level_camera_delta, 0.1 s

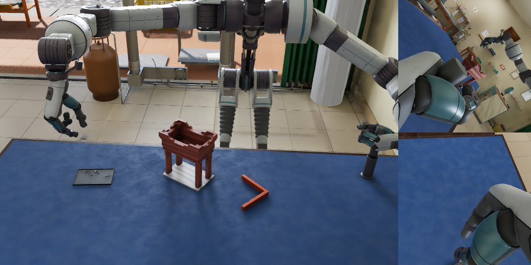R -392 719 1118, 42 88 21, -59 44 -68, 8, tips 22 38 153, 23 79 155, 9 55 93. L 610 859 1324, -71 1 71, 71 -2 71, 0, tips 46 -75 129, 30 -51 83, 8 -49 83. Base. Camera 1803, 0 55 83, 100 0 0

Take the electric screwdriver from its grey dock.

R500500500500500500499t500500500i500500499m500500499 L497494502500500500500t500493495i500498493m500498494 B500500500
